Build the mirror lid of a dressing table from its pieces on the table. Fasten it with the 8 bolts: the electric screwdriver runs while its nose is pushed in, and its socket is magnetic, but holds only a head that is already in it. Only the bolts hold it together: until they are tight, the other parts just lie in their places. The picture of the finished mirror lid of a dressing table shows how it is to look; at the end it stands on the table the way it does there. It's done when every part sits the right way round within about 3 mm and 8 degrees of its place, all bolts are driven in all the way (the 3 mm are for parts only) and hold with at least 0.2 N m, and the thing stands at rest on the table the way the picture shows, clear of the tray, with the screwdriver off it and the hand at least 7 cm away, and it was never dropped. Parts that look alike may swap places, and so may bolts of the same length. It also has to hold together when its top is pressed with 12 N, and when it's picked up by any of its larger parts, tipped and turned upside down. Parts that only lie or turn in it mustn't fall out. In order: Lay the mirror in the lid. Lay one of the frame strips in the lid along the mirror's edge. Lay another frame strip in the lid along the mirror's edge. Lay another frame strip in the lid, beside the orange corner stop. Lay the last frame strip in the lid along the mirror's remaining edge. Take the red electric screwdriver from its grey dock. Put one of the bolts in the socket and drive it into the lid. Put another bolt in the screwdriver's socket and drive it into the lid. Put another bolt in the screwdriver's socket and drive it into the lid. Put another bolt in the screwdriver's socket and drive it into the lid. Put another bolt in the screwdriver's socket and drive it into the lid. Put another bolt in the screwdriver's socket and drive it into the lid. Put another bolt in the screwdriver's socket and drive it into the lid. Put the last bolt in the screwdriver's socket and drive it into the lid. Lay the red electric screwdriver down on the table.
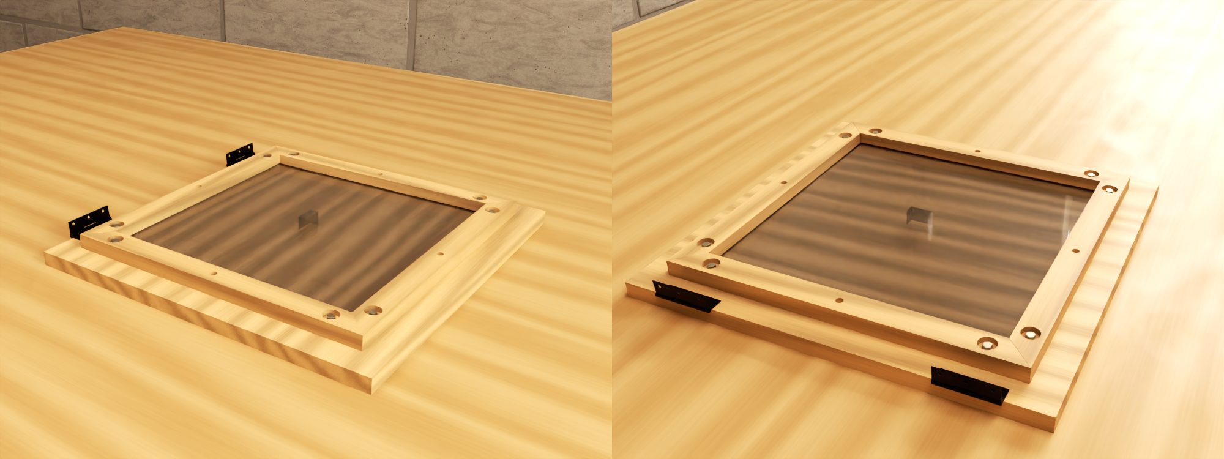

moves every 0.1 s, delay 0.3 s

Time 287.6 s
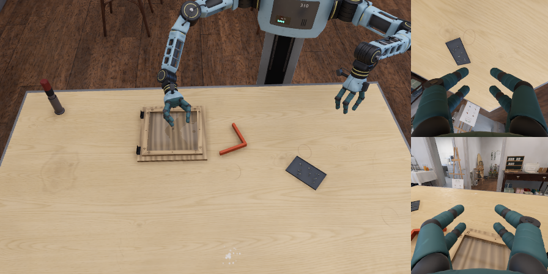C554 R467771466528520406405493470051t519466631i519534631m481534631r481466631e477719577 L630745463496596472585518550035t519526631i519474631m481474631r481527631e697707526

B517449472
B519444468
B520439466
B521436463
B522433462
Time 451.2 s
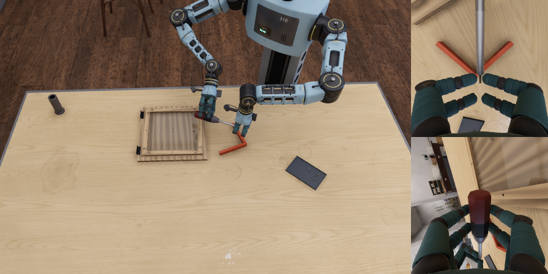C554 R501784483487549414513587548025t519480631i519521630m481521630r481480631e467739593 L533787463502600504540495592008t519512609i519488609m481488609r481512609e613724469

R483497508500500502500i499461477m499461477r499537479 L515492495
R477493510501499507500i499461477m499461477r499537479 L524491491
R474488511502498512500i499461477m499461477r499537479 L532492486500501499500
R472485510504497517500i499461477m499461477r499537479 L539497481499502498500e532494496
R471482510504496520500i499461477m499461477r499537479e494479510 L545502478499503498500m500501500r500499500
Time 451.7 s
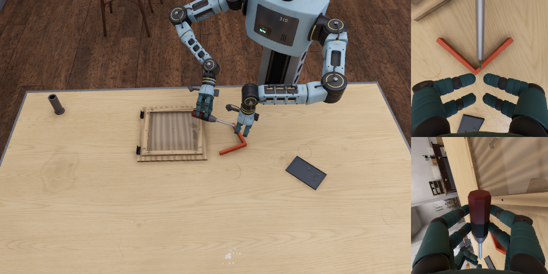C554 R497784485487549414512587548025t519480631i519521630m481521630r481480631e467738596 L536785462502600504540496592010t519513609i519487609m481487609r481513609e615723469

R470480509504496522500i499461477m499461477r499537479 L547507478499503498500t500498499i500503498m500503498r500497498
R471479510504496522500i499461477m499461477r499537479 L548510478499504497500t500496498i500506496m500507496r500493496
R471480510504496522500i499461477m499461477r499537479 L548511478499504497500t500495496i500509494m500509494r500491494
R470481510504496522500i499461477m499461477r499537479 L548511477499504497500t500495497i500507496m500507496
R469482510504496522500i499461477m499461477r499537479 L548511477499504497500t500501502i500497503m500497503r500503503
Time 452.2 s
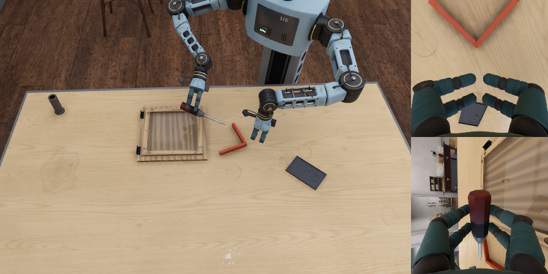C554 R484778489478549415486584552025t519480631i519521630m481521630r481480631e464730601 L554786453503600503543496590007t519512608i519488608m481489608r481511608e630721467

R470482510504496522500r499537479 L547511476498504497500i500495505
R470483510504495522500r499537479 L547511475498504497500t500502503
R470484509504495523500 L546511475498504497500
R470485509504496523500 L547511475499504497500m500499501r500501501
R470485508504496523500 L548512476499504497500e522496508
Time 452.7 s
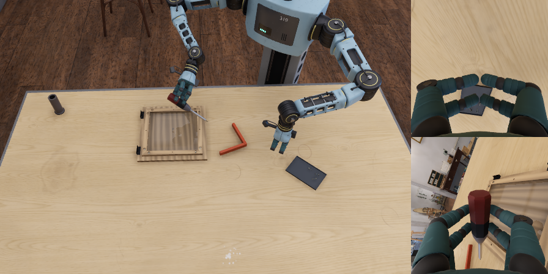C554 R469772493468545417455570555025t519480631i519521630m481521630r481480631e463724607 L575791443508600500549496587003t519510608i519491608m481491608r481509608e646721470

R470486509504496522500 L547512475498504497500
R470486510504496522500 L546511476498504497500
R470485511504496522500 L543510477498504497500
R470485511504496522500 L539509480499504498500
R470486510504495522500 L532507485499503498500
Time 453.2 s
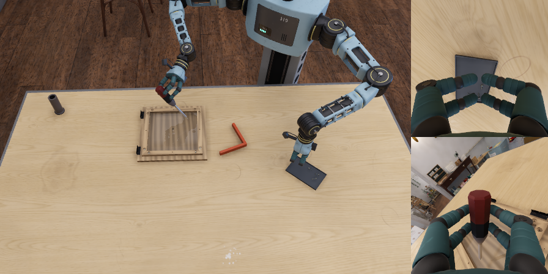C554 R454766497459538417431547555025t519480631i519521630m481521630r481480631e463721613 L595797432511599498554495584004t519510609i519489609m481490609r481510609e657720474

R469488510504496522500 L523505490499502499500
R469489510504496522500 L512502495
R470491510504496521500
R474496509503496519500
R480503508503497515500
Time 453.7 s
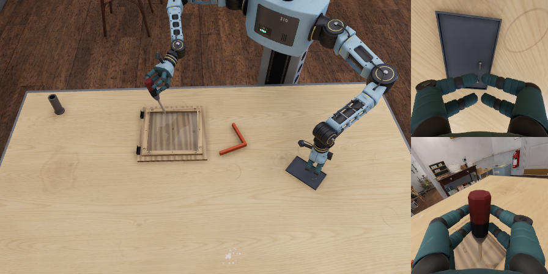C554 R439761501454528416416517552025t519480631i519521630m481521630r481480631e464719619 L610800424514599496558495581004t519510609i519489609m481490609r481510609e663721477

R488512506e499502496
R495515504501500504500
R499511502
R501505502500500501500
hold
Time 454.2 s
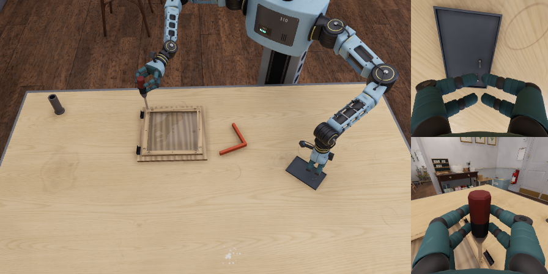C554 R428762505452521415412495548025t519480631i519521630m481521630r481480631e464719621 L610800424514599496558495581004t519510609i519489609m481490609r481510609e663721477

hold
hold
hold
hold
hold
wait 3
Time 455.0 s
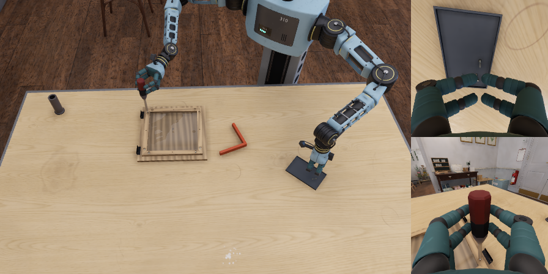C554 R428765505452521415412494548025t519480631i519521630m481521630r481480631e464720620 L610800424514599496558495581004t519510609i519489609m481490609r481510609e663721477

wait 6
R500501501
R500504501
R501507501
R501508501
R501508501
R501508501
R501510501
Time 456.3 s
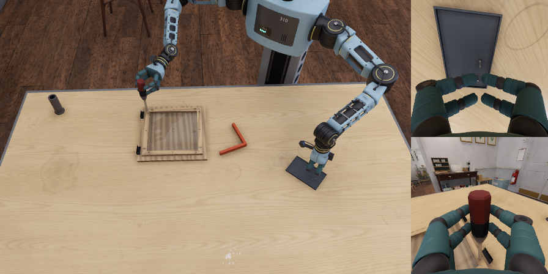C554 R428766505452521415412494548025t519480631i519521630m481521630r481480631e464720619 L610800424514599496558495581004t519510609i519489609m481490609r481510609e663721477

R500511501
R500508500m500462478
hold
Rr500538478
hold
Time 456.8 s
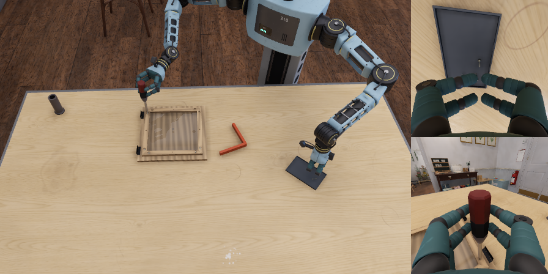C554 R428768505452520415413493548025t519480631i519521630m481521630r481480631e464722618 L611800424514599496558495581004t519510609i519489609m481490609r481510609e663721477

R501502502
R501503502
R500504501
R500503501
hold
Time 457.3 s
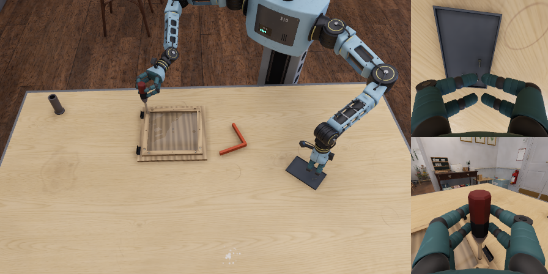C554 R428770505452520415413493548025t519480631i519521630m481521630r481480631e464722618 L610800424514599496558495581004t519510609i519489609m481490609r481510609e663721477

hold
hold
Re503512504
R500504501
R500504502
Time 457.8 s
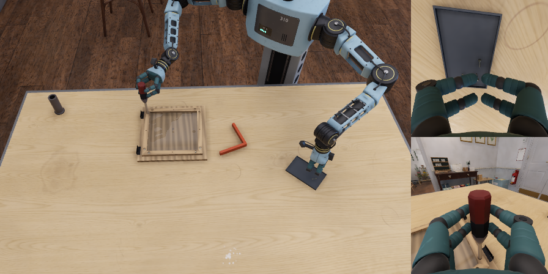C554 R428770505452520415413494548025t519480631i519521630m481521630r481480631e464722618 L610800424514599496558495581004t519510609i519489609m481490609r481510609e663721477

R500504502
hold
R500504501
R500504501
hold
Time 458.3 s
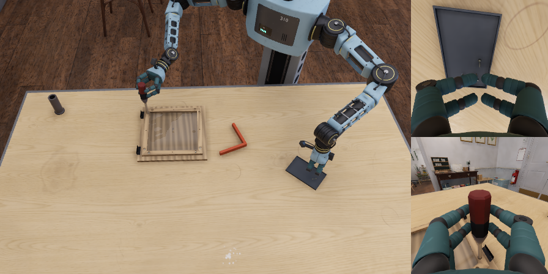C554 R428771505452520415412493548025t519480631i519521630m481521630r481480631e465725619 L610800424514599496558495581004t519510609i519489609m481490609r481510609e663720477

R500504501
R500504501 L500501501
R500505501 L500509501
L500518501
L500522502
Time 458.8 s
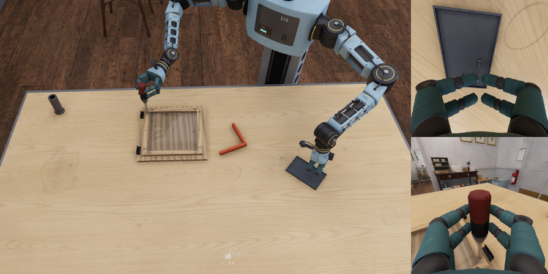C554 R428771505452520415412493548025t519480631i519521630m481521630r481480631e465725619 L610800424514599496558495581004t519510609i519489609m481490609r481510609e663721477

L500519502
L500514502
R500504502 L500510501
Rt499526488 L499509501
L499508501
